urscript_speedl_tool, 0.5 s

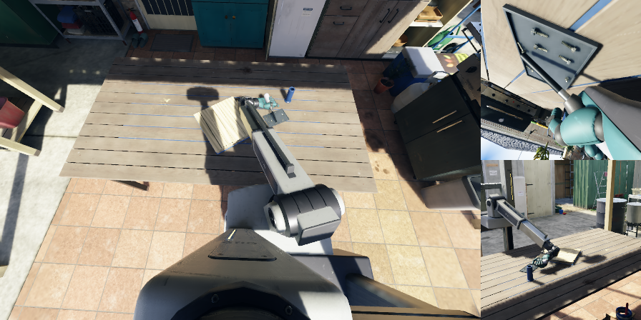R 241 798 707, 88 -46 8, 42 86 30, 0, tips 36 63 103, 19 31 73, 5 29 74, -9 26 70, -20 27 70. Base. Camera 884, 0 93 36, 100 0 0

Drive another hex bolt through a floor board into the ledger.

speedl(in_tool([-0.027, -0.012, -0.005, 0.00, 0.00, 0.00]), a=5)
rq_move(255)
set_thumb([0.000, 0.000, 0.000])
set_index([-0.001, 0.000, 0.002])
set_middle([0.000, 0.000, 0.000])
set_ring([0.000, 0.000, 0.000])
set_little([0.000, 0.000, 0.000])
set_base([0.000, 0.000, 0.000])
